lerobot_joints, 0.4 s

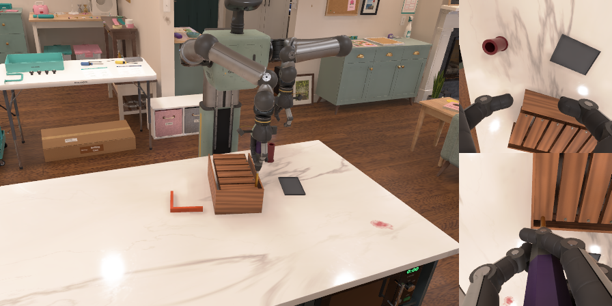R joints 112 12 -128 65 -65 31 -28, 672 -149 1006, 5 0 -100, -99 13 -4, 23, tips 0 -10 144, 23 -9 141, 0 31 146, -23 -9 141. L joints 106 28 -96 123 -84 13 5, 417 89 1022, 0 0 -100, 100 1 0, 50, tips 0 35 130, 23 -100 131, 0 -33 132, -23 -102 129. Torso joints 755. Base. Camera 1864 -816 1729, -81 36 -46, 38 92 5
{"right_j1.pos": 111.7, "right_j2.pos": 11.5, "right_j3.pos": -128.4, "right_j4.pos": 65.3, "right_j5.pos": -65.5, "right_j6.pos": 30.9, "right_j7.pos": -28.4, "right_grip.pos": 18, "right_thumb_x.pos": 0.0, "right_thumb_y.pos": -10.1, "right_thumb_z.pos": 143.9, "right_index_x.pos": 23.0, "right_index_y.pos": -8.8, "right_index_z.pos": 140.7, "right_middle_x.pos": 0.0, "right_middle_y.pos": 30.9, "right_middle_z.pos": 146.2, "right_ring_x.pos": -23.0, "right_ring_y.pos": -9.2, "right_ring_z.pos": 140.8, "left_j1.pos": 106.1, "left_j2.pos": 28.0, "left_j3.pos": -96.1, "left_j4.pos": 122.5, "left_j5.pos": -83.7, "left_j6.pos": 12.6, "left_j7.pos": 4.9, "left_grip.pos": 40, "left_thumb_x.pos": 0.0, "left_thumb_y.pos": 34.9, "left_thumb_z.pos": 130.2, "left_index_x.pos": 23.0, "left_index_y.pos": -100.3, "left_index_z.pos": 131.3, "left_middle_x.pos": 0.0, "left_middle_y.pos": -32.9, "left_middle_z.pos": 131.9, "left_ring_x.pos": -23.0, "left_ring_y.pos": -102.2, "left_ring_z.pos": 129.4, "t1.pos": 755.2, "forward.pos": 0.0, "left.pos": 0.0, "turn_left.pos": 0.0}

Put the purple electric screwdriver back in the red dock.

{"right_j1.pos": 114.4, "right_j2.pos": 11.5, "right_j3.pos": -128.1, "right_j4.pos": 65.2, "right_j5.pos": -67.7, "right_j6.pos": 33.0, "right_j7.pos": -29.5, "right_grip.pos": 7, "right_thumb_x.pos": 0.0, "right_thumb_y.pos": 14.4, "right_thumb_z.pos": 129.3, "right_index_x.pos": 23.0, "right_index_y.pos": -8.4, "right_index_z.pos": 140.8, "right_middle_x.pos": 0.0, "right_middle_y.pos": -5.4, "right_middle_z.pos": 132.0, "right_ring_x.pos": -23.0, "right_ring_y.pos": -9.3, "right_ring_z.pos": 141.2, "left_j1.pos": 106.1, "left_j2.pos": 28.0, "left_j3.pos": -96.0, "left_j4.pos": 122.7, "left_j5.pos": -83.7, "left_j6.pos": 12.6, "left_j7.pos": 5.1, "left_grip.pos": 40, "left_thumb_x.pos": 0.0, "left_thumb_y.pos": 34.9, "left_thumb_z.pos": 130.7, "left_index_x.pos": 23.0, "left_index_y.pos": -102.6, "left_index_z.pos": 129.1, "left_middle_x.pos": 0.0, "left_middle_y.pos": -33.2, "left_middle_z.pos": 131.9, "left_ring_x.pos": -23.0, "left_ring_y.pos": -101.4, "left_ring_z.pos": 130.1, "t1.pos": 755.3, "forward.pos": 0.0, "left.pos": -0.1, "turn_left.pos": 0.0}
